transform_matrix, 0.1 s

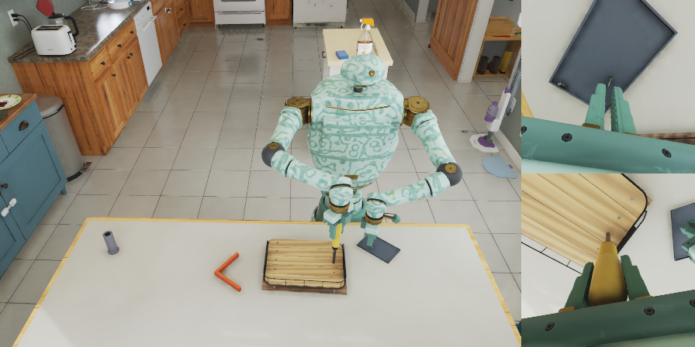R 541 -93 200, 0 1 -100, -71 70 0, 34. L 422 61 36, 1 0 -100, 96 -29 0, 9. Base. Camera 1642 -248 1305, -79 -8 -60, -7 100 -4
right matrix: -0.703 -0.712 0.003 0.541 -0.712 0.703 0.005 -0.093 -0.006 0.002 -1.000 0.200; gripper: 0.034
left matrix: 0.290 0.957 0.006 0.422 0.957 -0.290 0.003 0.061 0.005 0.005 -1.000 0.036; gripper: 0.009
base: 0.000 0.000 0.000

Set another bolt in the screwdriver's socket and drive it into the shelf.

right matrix: -0.703 -0.711 0.004 0.541 -0.711 0.703 0.002 -0.094 -0.004 -0.001 -1.000 0.195; gripper: 0.000
left matrix: 0.292 0.956 0.003 0.423 0.956 -0.292 0.004 0.061 0.005 0.002 -1.000 0.035; gripper: 0.010
